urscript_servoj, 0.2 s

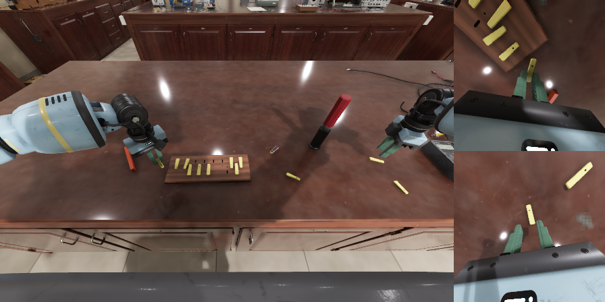R joints 124 52 -118 43 -69 75 100, 582 -593 53, 0 0 -100, -92 39 0, 30. L joints 117 45 -98 95 -93 80 -89, 542 249 53, 0 0 -100, -64 77 0, 12. Torso joints 363. Base. Head 0 50. Camera 207 0 500, 64 0 -77, 0 -100 0
servoj([2.1566, 0.9129, -2.0645, 0.7466, -1.2068, 1.3016, 1.7399]) # right
rq_move(185) # right
servoj([2.0455, 0.7799, -1.7141, 1.6630, -1.6239, 1.3940, -1.5565]) # left
rq_move(227) # left
set_torso([0.363])
set_base([0.000, 0.000, 0.0000])
set_head([-0.0024, 0.8726])

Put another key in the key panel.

servoj([2.1798, 0.9064, -2.1207, 0.7488, -1.1671, 1.2875, 1.7351]) # right
servoj([2.0594, 0.6608, -1.7309, 1.6187, -1.6103, 1.3878, -1.7182]) # left
rq_move(235) # left
set_base([0.000, 0.000, 0.0001])
